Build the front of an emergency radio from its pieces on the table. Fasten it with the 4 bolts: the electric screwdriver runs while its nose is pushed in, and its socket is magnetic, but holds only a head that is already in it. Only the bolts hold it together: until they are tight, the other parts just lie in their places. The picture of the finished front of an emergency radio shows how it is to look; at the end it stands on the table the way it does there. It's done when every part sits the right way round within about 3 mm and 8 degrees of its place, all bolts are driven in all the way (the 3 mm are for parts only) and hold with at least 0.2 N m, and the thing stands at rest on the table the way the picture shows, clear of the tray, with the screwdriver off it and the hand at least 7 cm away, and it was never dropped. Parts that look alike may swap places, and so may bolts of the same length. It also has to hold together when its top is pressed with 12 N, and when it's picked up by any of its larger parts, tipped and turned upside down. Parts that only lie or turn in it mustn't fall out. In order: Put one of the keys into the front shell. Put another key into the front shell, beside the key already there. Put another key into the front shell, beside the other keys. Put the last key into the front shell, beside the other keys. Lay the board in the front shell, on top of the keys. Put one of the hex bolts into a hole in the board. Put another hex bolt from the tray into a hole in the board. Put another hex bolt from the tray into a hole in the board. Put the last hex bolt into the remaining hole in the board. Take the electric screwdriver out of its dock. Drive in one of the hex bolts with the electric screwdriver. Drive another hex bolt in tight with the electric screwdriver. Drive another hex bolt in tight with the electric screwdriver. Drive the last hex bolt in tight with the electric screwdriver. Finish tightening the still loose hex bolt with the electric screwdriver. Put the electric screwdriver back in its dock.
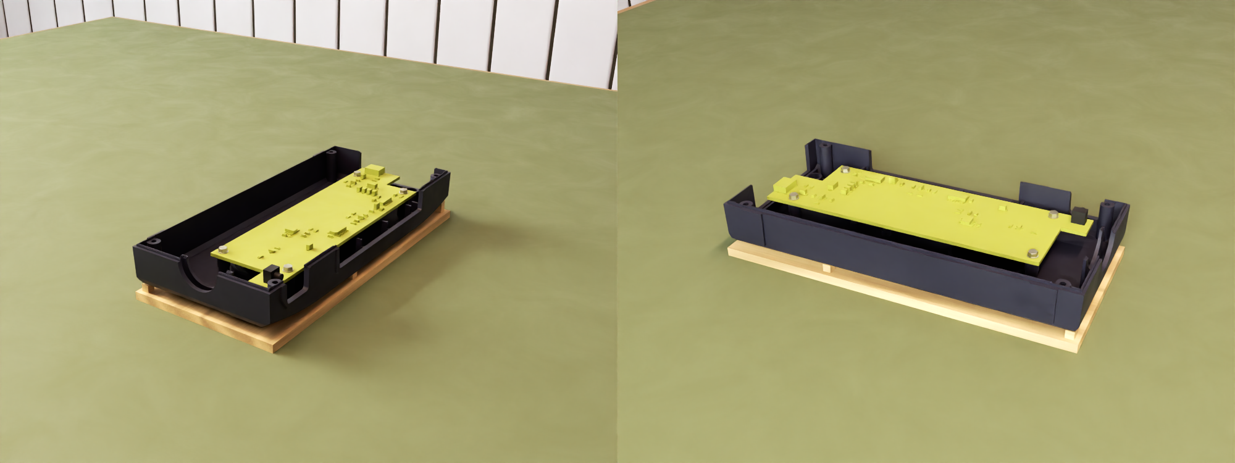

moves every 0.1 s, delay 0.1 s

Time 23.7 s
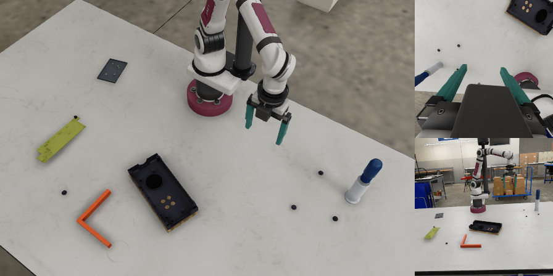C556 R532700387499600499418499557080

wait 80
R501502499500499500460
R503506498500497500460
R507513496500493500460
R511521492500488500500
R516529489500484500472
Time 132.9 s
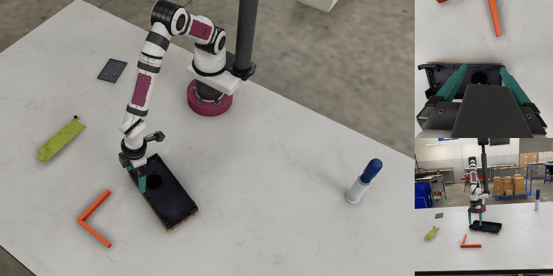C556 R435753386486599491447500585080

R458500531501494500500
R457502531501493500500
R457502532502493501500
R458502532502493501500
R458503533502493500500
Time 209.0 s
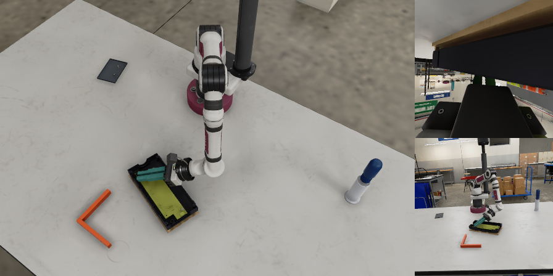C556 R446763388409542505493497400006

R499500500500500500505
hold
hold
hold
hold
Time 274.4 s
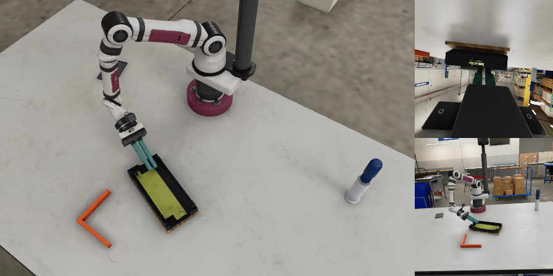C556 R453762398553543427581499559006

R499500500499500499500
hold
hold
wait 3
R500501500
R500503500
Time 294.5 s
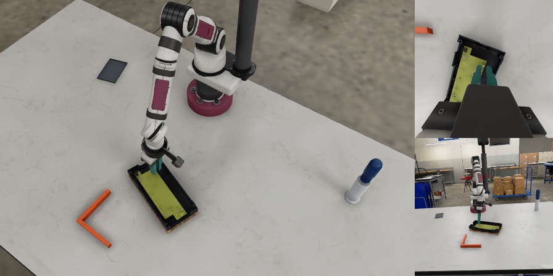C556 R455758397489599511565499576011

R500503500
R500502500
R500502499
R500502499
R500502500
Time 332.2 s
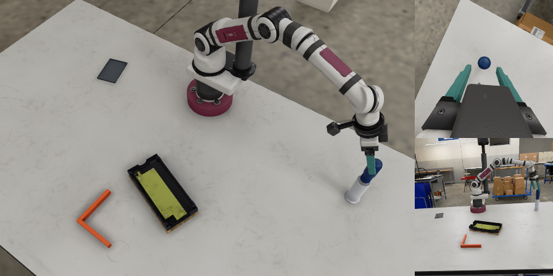C556 R611718377538592492477501403059

R512530497
R510525497
R507519498
R505513499
R504507499
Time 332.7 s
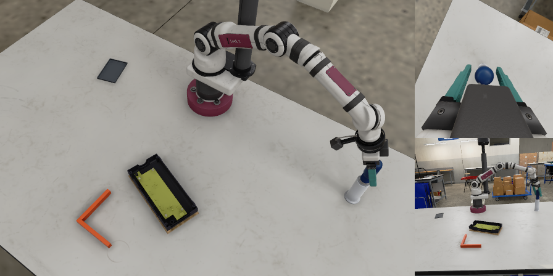C556 R616730376538592492477501403059

R502503499
R500501500
hold
hold
R500500500500500500460
R500500500500500500460
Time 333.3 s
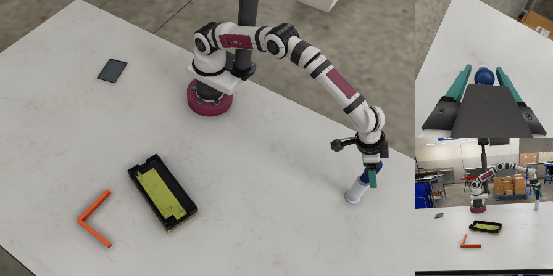C556 R616731376538592492477501403059

R500500500500500500460
R500500500500500500460
R500500500500500500462
hold
hold
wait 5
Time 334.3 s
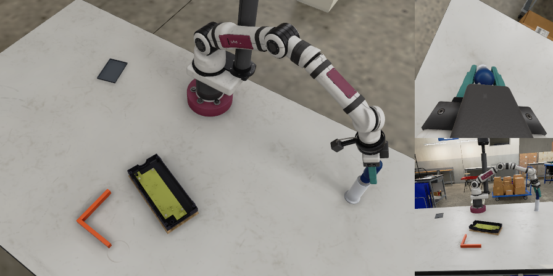C556 R616731376538592491477500403034

R500499501
R500494500
R499488500
R499480499
R500473499
R501463501
R501456502
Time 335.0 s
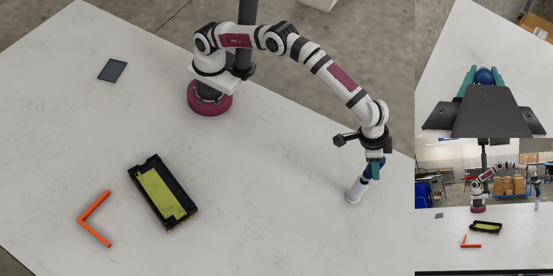C556 R616723376538592492477501403034

R501454501
R500458499
R500469499
R500481499
R500490499
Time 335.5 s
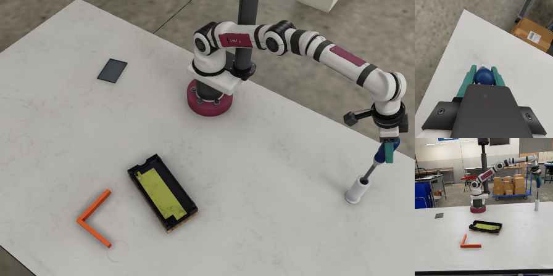C556 R616702376538592492477501403034

hold
hold
hold
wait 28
R495500499500502501500
R488501498500506501500
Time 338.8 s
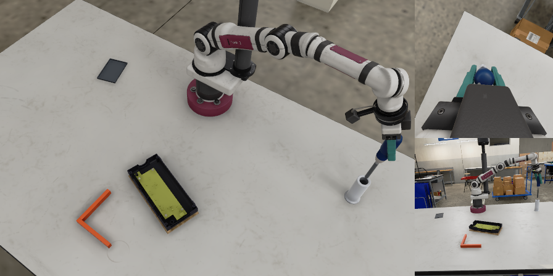C556 R616700376538592492477501403034

R476502497501512502500
R463503497502519504500
R452505497503524504500
R445506498503526504500
R444506497502527505500
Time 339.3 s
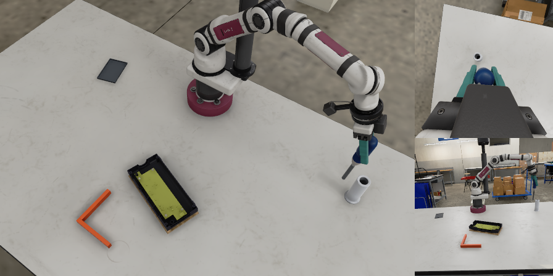C556 R595702373529594482443502418034

R444507495502528505500
R444507494502528504500
R443506494501528504500
R442505494501528504500
R443505494501528503500
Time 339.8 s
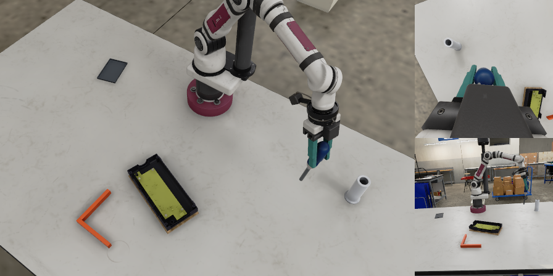C556 R567706370514596474412500452034

R444507494500528503500
R444508494499527503500
R444507495499527503500
R445506495499527502500
R445506495499527502500
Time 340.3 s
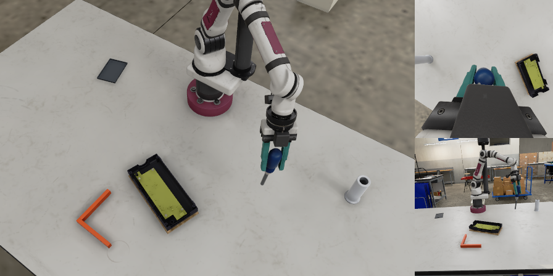C556 R533710367495595471400497505034

R445508495498526502500
R444508495497525502500
R444507496498525502500
R445507496498526502500
R445507496497526501500
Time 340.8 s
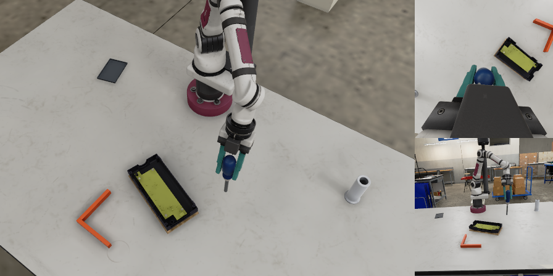C556 R503715365480594473414496550034

R445506495496524501500
R446505495496523501500
R452505496497520501500
R461504496497516501500
R475505497498510501500
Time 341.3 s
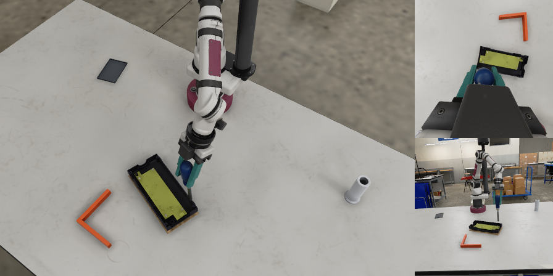C556 R478718364471593477437500578034

R487507498499505501500
R494506498
hold
hold
hold
hold
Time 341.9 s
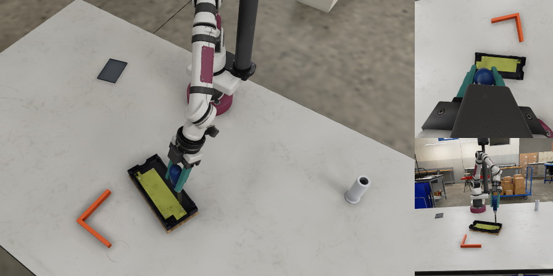C556 R473721363469592478443500582034

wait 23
R503501499499501502500
R506503497497501504500
R508504496495500504500
R507503497
R503501499499500501500
R501499499
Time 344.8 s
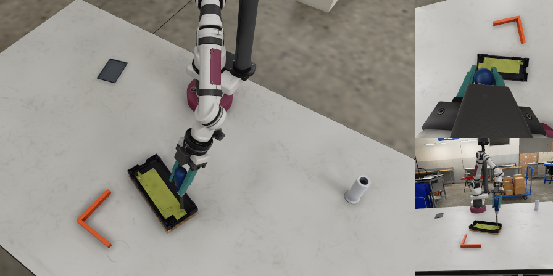C556 R476722362464589473443502582034

R500499500500500500500
R500499500
hold
R500501500
R500503500
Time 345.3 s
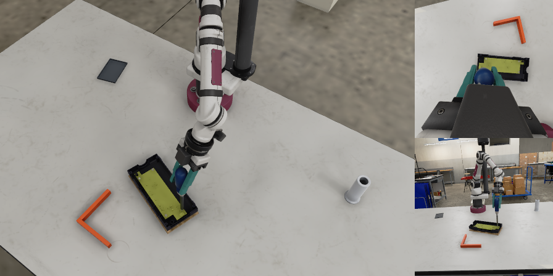C556 R476722362464589473443502582034

R501504500
R501503500
R500504500
R500504501
R500503501
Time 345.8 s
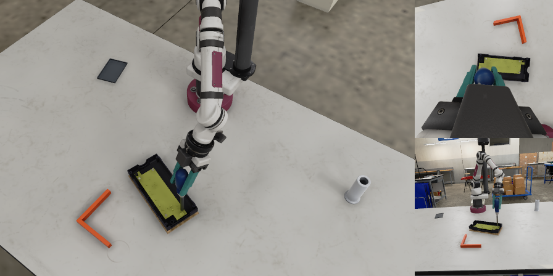C556 R476724362463589473443501582034

hold
R500503500
hold
R499503499501500499500
R497503497502500497500
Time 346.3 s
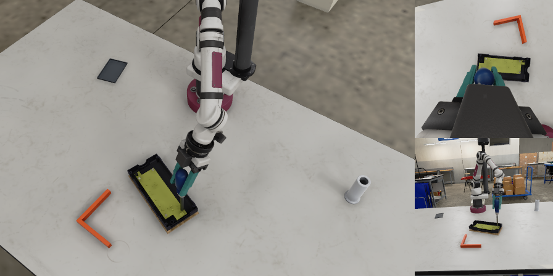C556 R476724362463589473443501582034

R496502497503500497500
R497502497502500497500
R497503498502500497500
R498503498
R499503499
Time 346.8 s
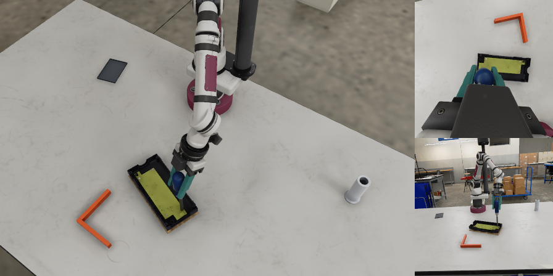C556 R474724360467592477443500582034

R499503500500500499500
hold
R500502500
hold
hold
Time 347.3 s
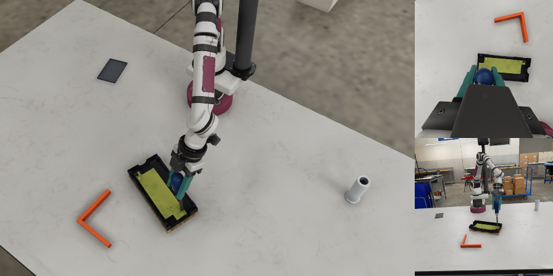C556 R474725360468592477443500582034

hold
hold
hold
hold
hold
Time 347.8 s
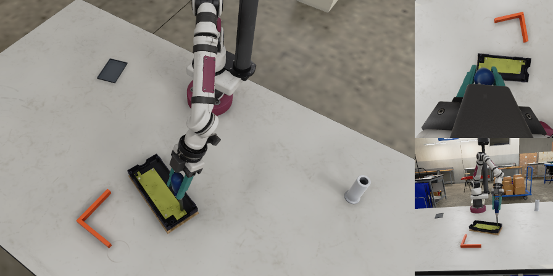C556 R474725360468592478443500582034

hold
R503502503498500502500
R506501507495500505500
R503501511492500502500
R497503514491500497500
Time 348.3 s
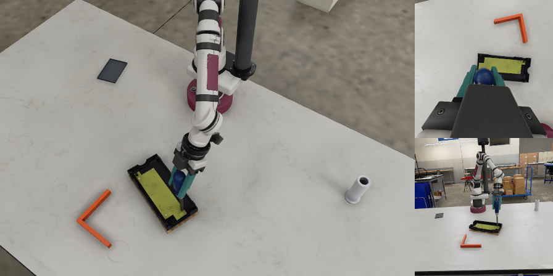C556 R475725361465590474443501582034

R491503509495500493500
R487503501501500490500
R486504494506500490500
R488504489509500493500
R493503487510500497500
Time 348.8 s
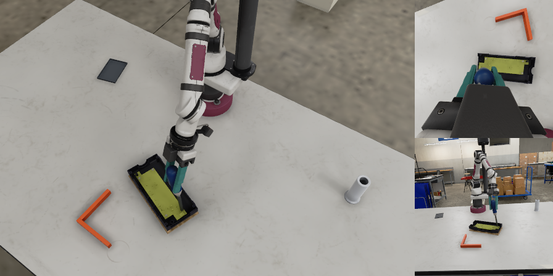C556 R471725363477592469443513581034

R497503486510500500500
R502503486509499504500
R508502487508499508500
R511502491505499511500
R513501495501499512500
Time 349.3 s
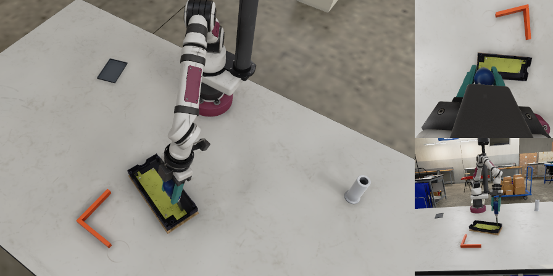C556 R472726355474596490443494582034

R514500500497499512500
R513500505494499511500
R510500509491499507500
R507500512489499504500
R503500514489499500500
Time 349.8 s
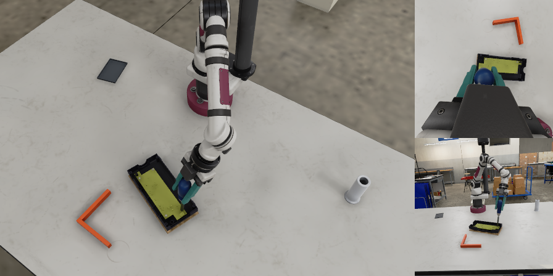C556 R478725357457589483444489582034

R498501514490500496500
R491502509495500491500
R487503501501500488500
R489503494505501491500
R495502490507501497500
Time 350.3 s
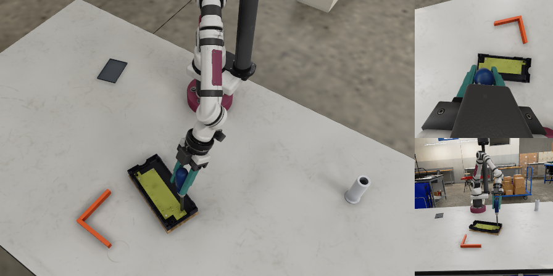C556 R475725362466589471443504582034

R498503492504500500500
hold
R499502499
hold
hold
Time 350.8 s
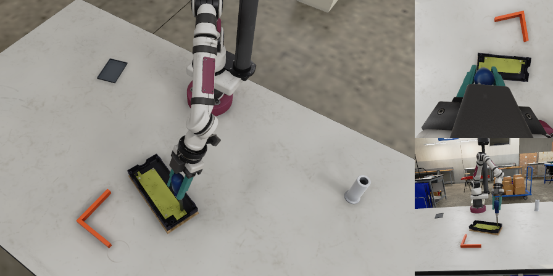C556 R474725360469593479443500582034

hold
hold
hold
hold
hold
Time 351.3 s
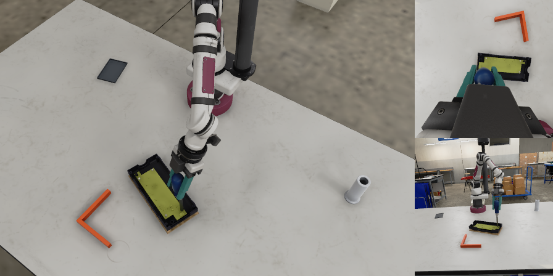C556 R474725360469593479443500582034

hold
hold
hold
hold
R499501499
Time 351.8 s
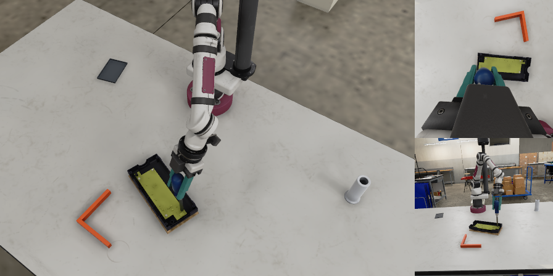C556 R474725360469593479443500582034

R500499499499500500500
R501497498500500500500
R503498495503500503500
R506499491507500505500
R509500487509500507500
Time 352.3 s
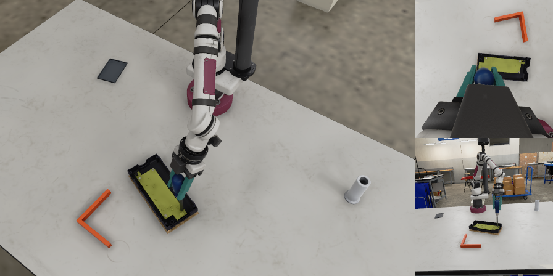C556 R475724358466592482443495582034

R511501484510500508500
R512502483511499509500
R512503483510499508500
R511503485509499507500
R509503487507500506500
